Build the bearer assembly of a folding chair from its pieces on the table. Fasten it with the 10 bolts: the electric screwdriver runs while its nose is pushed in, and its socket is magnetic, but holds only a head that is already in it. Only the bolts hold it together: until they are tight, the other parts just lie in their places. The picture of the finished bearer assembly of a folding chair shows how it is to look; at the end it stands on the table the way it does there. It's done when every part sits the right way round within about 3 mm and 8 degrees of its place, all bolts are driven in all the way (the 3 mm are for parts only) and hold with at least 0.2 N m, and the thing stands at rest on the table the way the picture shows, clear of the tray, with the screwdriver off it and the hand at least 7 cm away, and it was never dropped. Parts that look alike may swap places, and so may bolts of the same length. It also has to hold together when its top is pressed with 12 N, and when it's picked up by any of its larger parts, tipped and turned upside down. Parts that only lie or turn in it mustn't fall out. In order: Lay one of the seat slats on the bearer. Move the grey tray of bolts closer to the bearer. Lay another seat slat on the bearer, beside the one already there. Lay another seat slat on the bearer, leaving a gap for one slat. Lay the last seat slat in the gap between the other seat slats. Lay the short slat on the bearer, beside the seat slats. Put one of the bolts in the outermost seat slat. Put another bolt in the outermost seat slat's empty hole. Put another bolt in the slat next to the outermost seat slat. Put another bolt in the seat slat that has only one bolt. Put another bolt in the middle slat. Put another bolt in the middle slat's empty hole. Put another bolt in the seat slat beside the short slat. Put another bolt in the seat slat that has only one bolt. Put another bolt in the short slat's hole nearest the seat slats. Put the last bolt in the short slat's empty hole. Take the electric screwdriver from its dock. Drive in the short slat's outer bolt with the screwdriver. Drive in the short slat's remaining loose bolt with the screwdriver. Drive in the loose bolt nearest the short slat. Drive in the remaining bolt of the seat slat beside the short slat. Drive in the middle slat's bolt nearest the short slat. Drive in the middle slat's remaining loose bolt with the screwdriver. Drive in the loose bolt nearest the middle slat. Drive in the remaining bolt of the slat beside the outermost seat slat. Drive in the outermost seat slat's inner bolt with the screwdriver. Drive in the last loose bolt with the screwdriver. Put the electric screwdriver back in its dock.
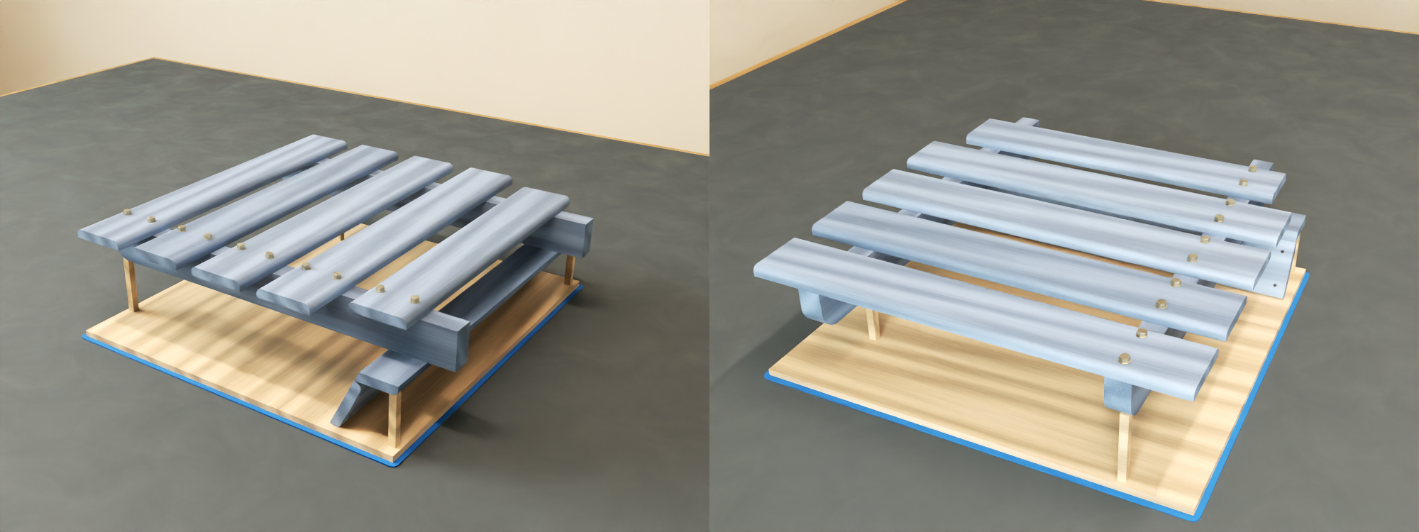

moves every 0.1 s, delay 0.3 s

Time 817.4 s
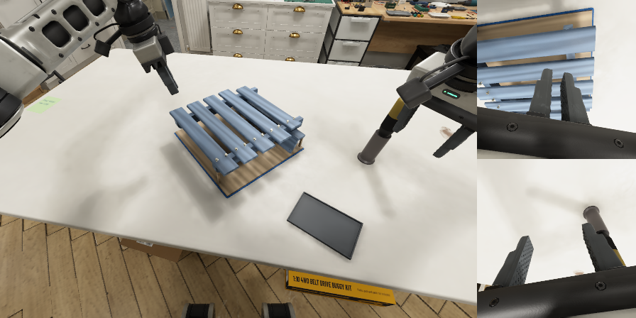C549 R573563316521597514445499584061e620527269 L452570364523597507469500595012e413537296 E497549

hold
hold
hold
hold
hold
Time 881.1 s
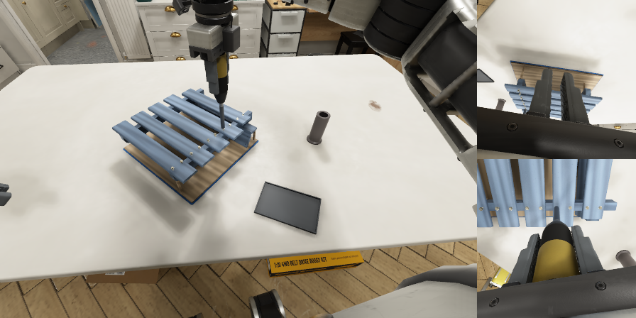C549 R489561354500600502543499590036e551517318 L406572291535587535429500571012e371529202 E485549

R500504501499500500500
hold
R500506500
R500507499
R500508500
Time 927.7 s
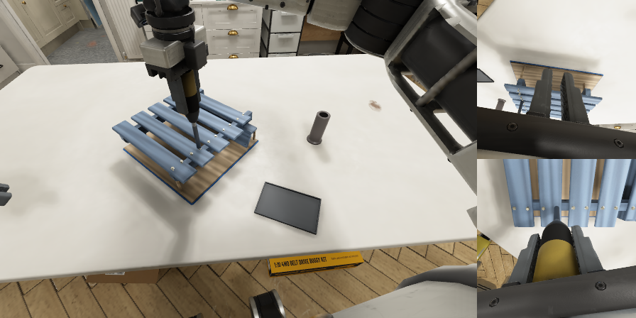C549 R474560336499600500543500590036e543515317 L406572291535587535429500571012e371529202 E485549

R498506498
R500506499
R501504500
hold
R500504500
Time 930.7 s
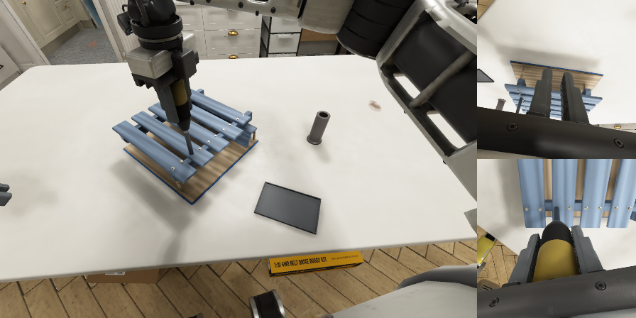C549 R471563332500600500543500590036e541516318 L406572291535587535429500571012e371529202 E485549

hold
hold
hold
hold
R500506500
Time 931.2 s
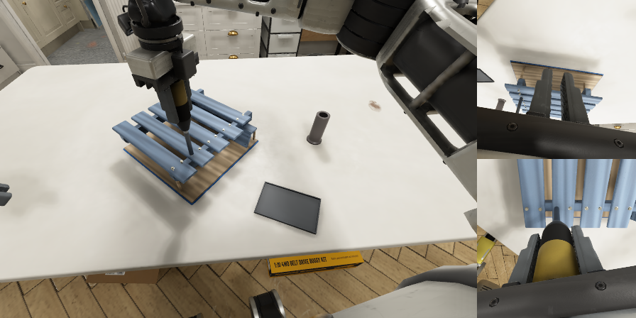C549 R471563332500600501543500590036e541516318 L406572292535587535429500571012e371529202 E485549

hold
hold
hold
hold
hold
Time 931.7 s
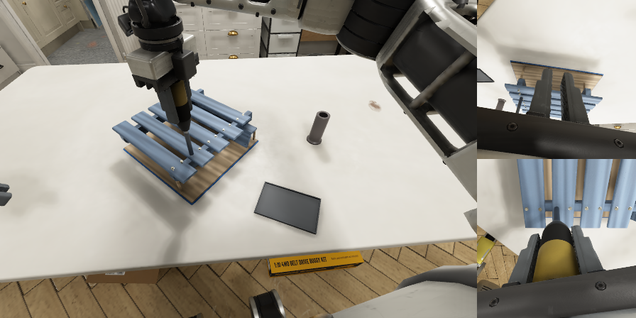C549 R471563332500600501543500590036e541517318 L406572292535587535429500571012e371529202 E485549

hold
hold
hold
hold
hold
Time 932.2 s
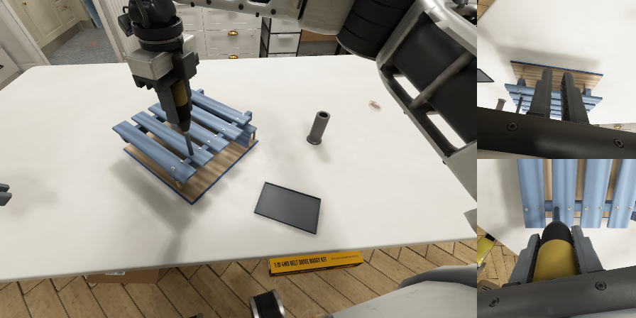C549 R471563332500600501543500590036e541517318 L406572292535587535429500571012e371529202 E485549

hold
R500506500
hold
hold
hold
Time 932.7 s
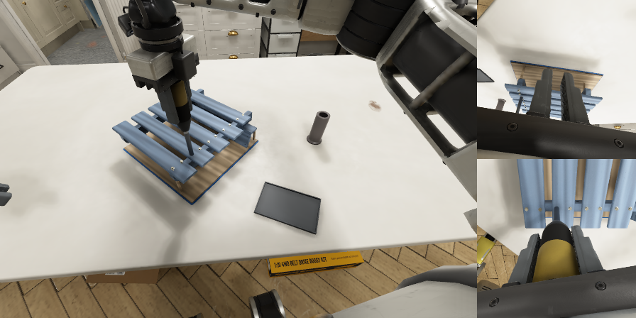C549 R471564332500600501543500590036e541517318 L406572292535587535429500571012e371529202 E485549

hold
hold
hold
R500506500
hold
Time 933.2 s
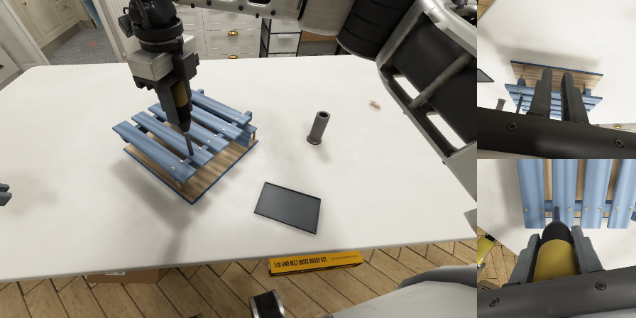C549 R471564332500600501543500590036e541517318 L406572292535587535429500571012e371529202 E485549

hold
hold
hold
hold
hold
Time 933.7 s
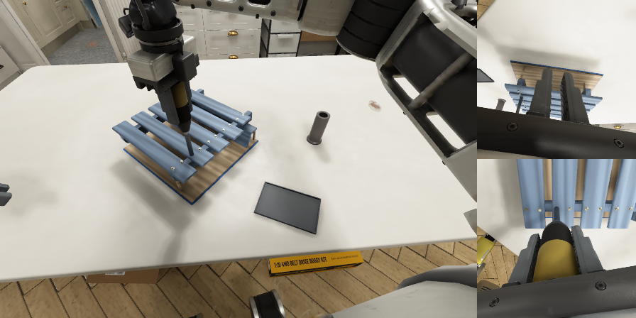C549 R471564332500600501543500590036e541517318 L406572292535587535429500571012e371529202 E485549

hold
hold
hold
hold
hold
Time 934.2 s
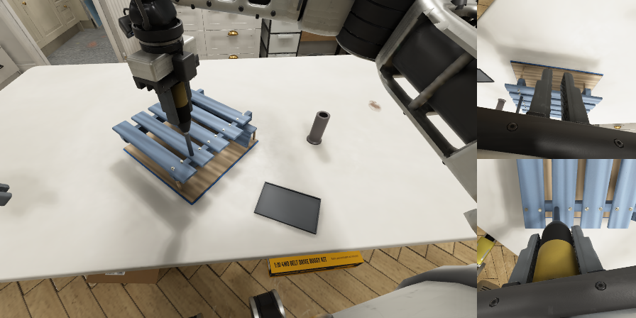C549 R471564332500600501543500590036e541517318 L406572292535587535429500571012e371529202 E485549

hold
R500506500
hold
hold
hold
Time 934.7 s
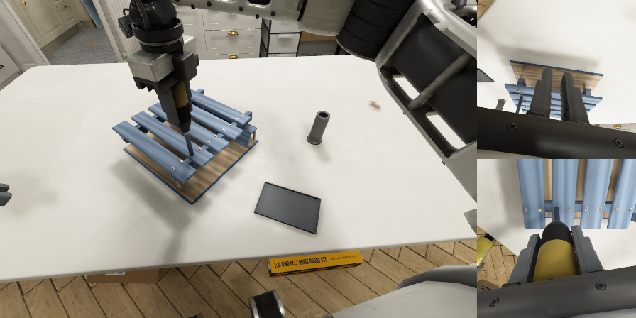C549 R471564332500600501543500590036e541517318 L406572292535587535429500571012e371529202 E485549

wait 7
R500503501
R501500501
R500498500
R500498500
hold
hold
hold
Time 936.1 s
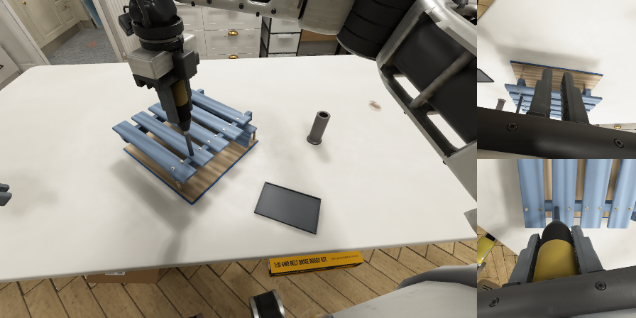C549 R471563332500600500543500590036e541517318 L406572291535587535429500571012e371529202 E485549

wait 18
R500498500
R500491499
R498485496
R491487488
R486497483
R488503485
R494505491
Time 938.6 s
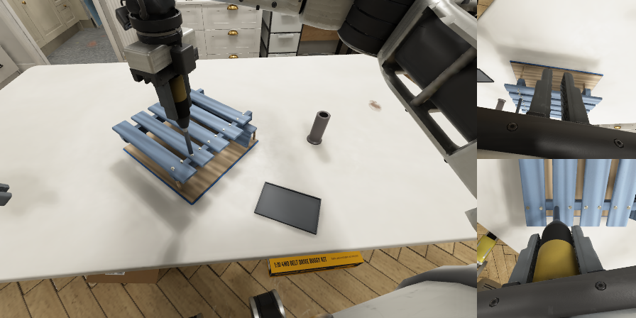C549 R470560331499600500543500590036e541515317 L406572291535587535429500571012e371529202 E485549

R498506497
R500506499
R500503500
R500502501
hold
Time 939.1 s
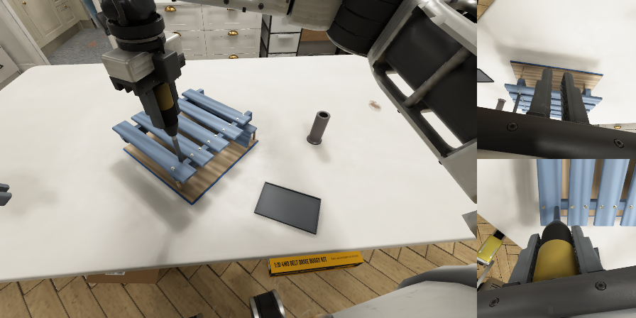C549 R466561326500600500543500590036e537515316 L406572291535587535429500571012e371529202 E485549

R499502500
R500502499
hold
R501502499
R502502499
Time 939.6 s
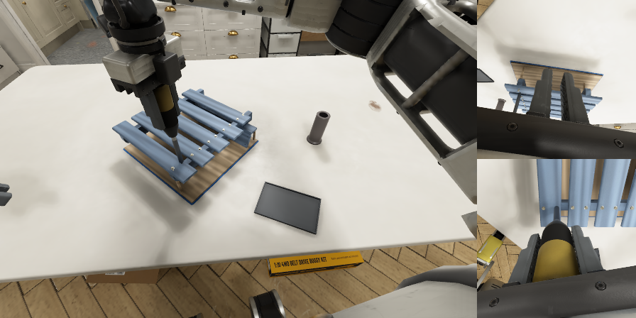C549 R466562326500600500543500590036e537516317 L406573291535587535429500571012e371529202 E485549

R502502500
R502502501
R501502501
R500502501
R500504500
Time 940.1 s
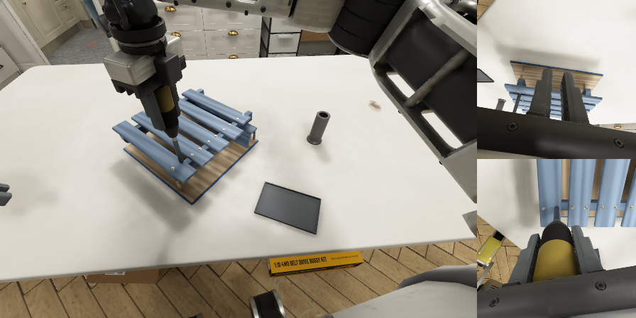C549 R466562325499600501543500590036e538516317 L406573291535587535429500571012e371529202 E485549

R500505500
R500506500
R499506500
hold
hold
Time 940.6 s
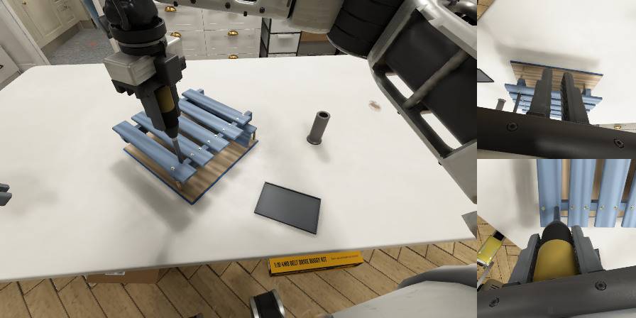C549 R466562326499600500543500590036e537516317 L406572291535587535429500571012e371529202 E485549

hold
R500505500
hold
hold
hold
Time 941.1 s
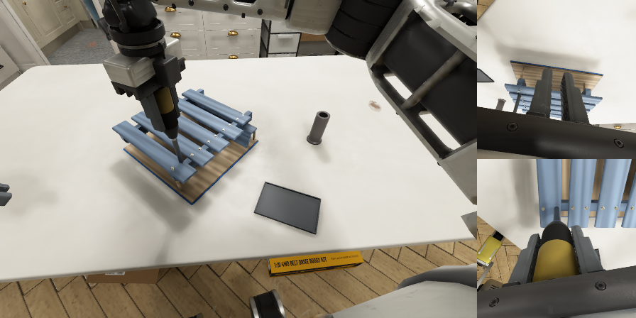C549 R466563326500600500543500590036e537516317 L406573292535587535429500571012e371529202 E485549

R500505500
hold
hold
hold
hold
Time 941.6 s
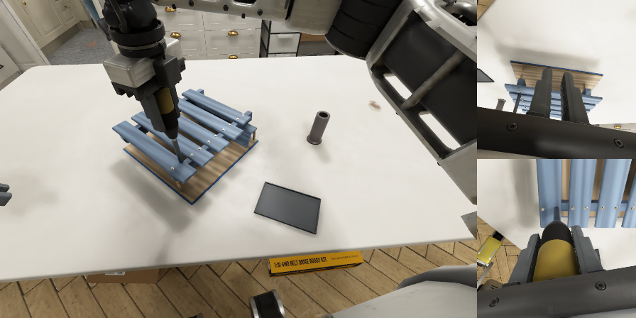C549 R466563326500600500543500590036e537516317 L406572292535587535429500571012e371529202 E485549

R500505500
hold
hold
hold
R500505500
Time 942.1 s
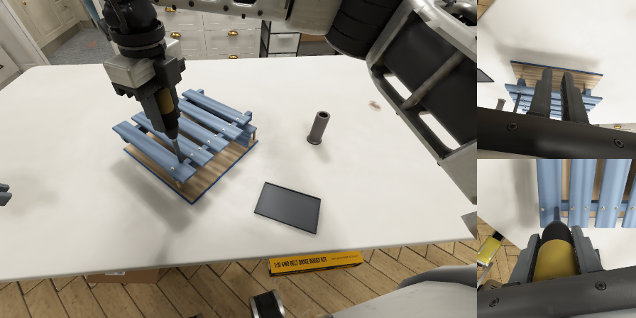C549 R466563326500600500543500590036e537516317 L406572292535587535429500571012e371529202 E485549

hold
hold
R500505501
hold
R500506500
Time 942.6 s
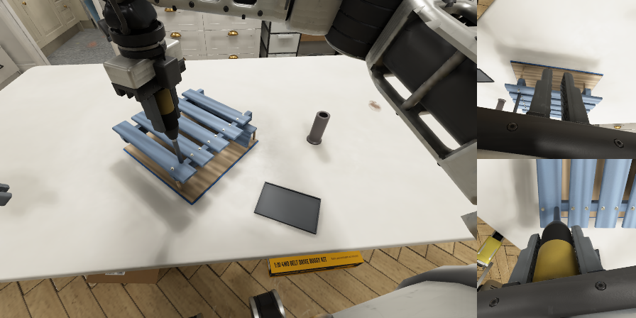C549 R466563326500600500543500590036e537516317 L406572292535587535429500571012e371529202 E485549

hold
hold
hold
hold
hold
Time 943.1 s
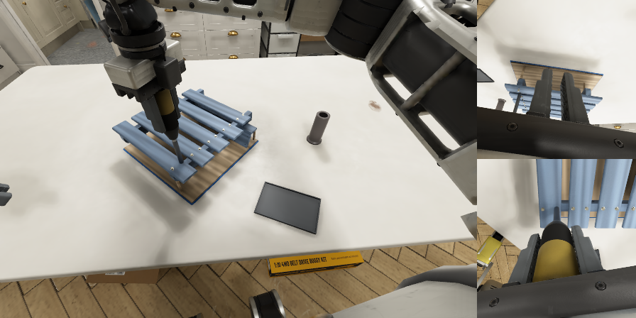C549 R466564326500600500543500590036e537516317 L406572292535587535429500571012e371529202 E485549

hold
hold
hold
R500506500
hold
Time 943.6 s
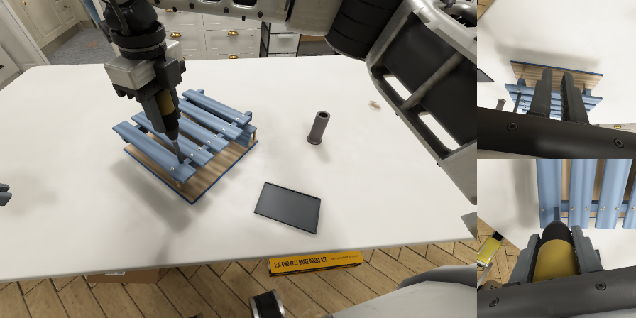C549 R466564326500600500543500590036e537516317 L406572292535587535429500571012e371529202 E485549

hold
hold
hold
hold
hold
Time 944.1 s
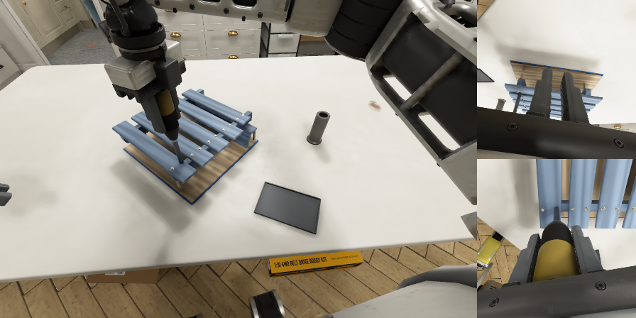C549 R466564326500600500543500590036e537516317 L406572292535587535429500571012e371529202 E485549

hold
hold
hold
R500505500
R500506500
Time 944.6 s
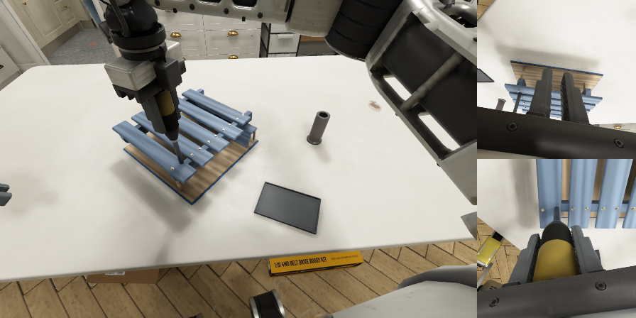C549 R466564326500600500543500590036e537516317 L406572292535587535429500571012e371529202 E485549

hold
hold
hold
hold
hold
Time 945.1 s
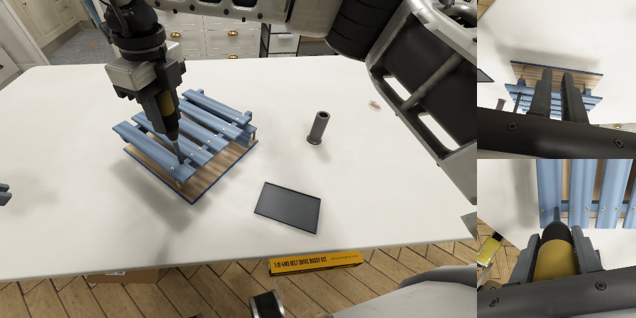C549 R466564326500600500543500590036e537517317 L406572292535587535429500571012e371529202 E485549

hold
hold
hold
hold
hold
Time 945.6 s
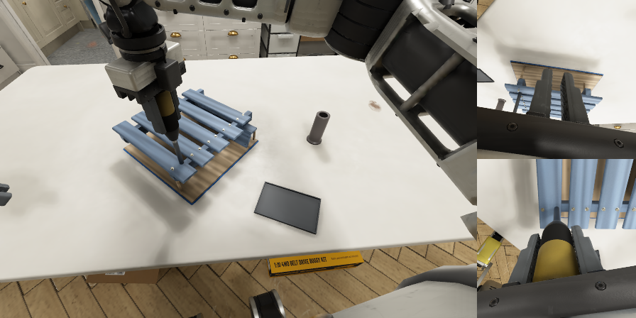C549 R466564326500600500542500591036e537517317 L406572292535587535429500571012e371529202 E485549

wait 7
R500502500
R500500500
R500498500
R500498500
hold
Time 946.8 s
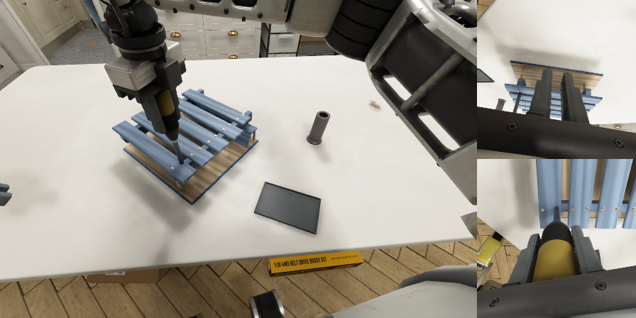C549 R466564326500600500543500590036e537516317 L406572291535587535429500571012e371529202 E485549

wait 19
R500498500
R500492499
R498486497
R492488490
R488496485
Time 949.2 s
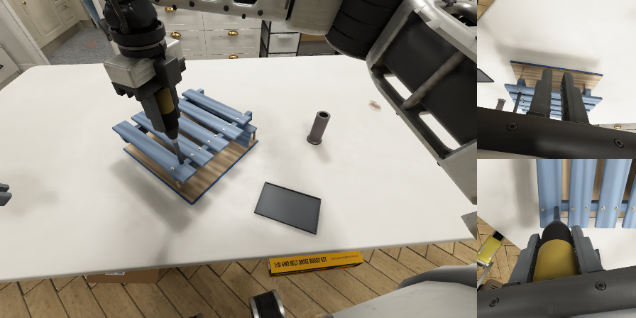C549 R466562325500600500543500590036e537516316 L406573291535587535429500571012e371529201 E485549

R491502487
R496505493
R499507498
R499506500
hold
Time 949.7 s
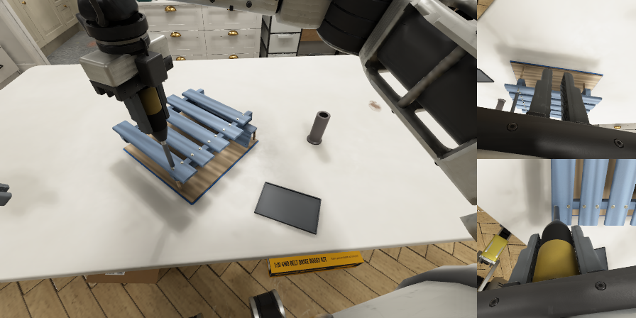C549 R462561320500600500543500590036e534515316 L406572291535587535429500571012e371529202 E485549

R499504501
hold
R499503500
R499501499
R500502498
